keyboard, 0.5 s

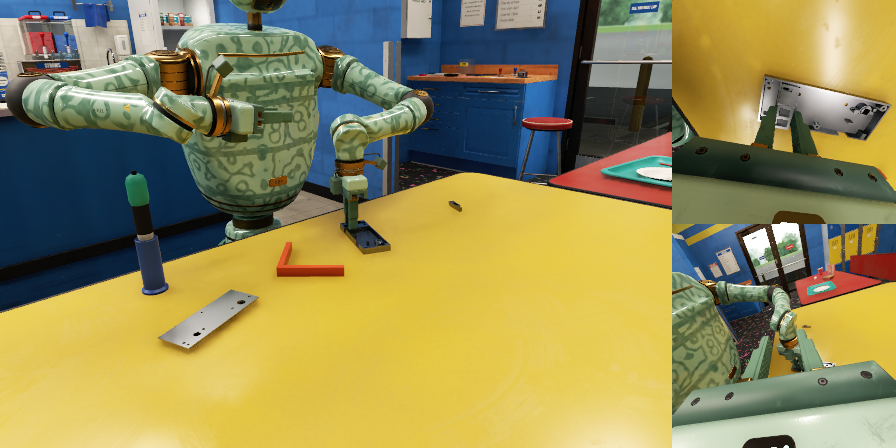R -112 109 895, 71 10 70, 69 7 -72, 36. L 25 385 1050, 0 100 0, 28 0 -96, 21. Base. Camera 411, -1 35 94, 100 3 0

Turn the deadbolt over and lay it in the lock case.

L> x10
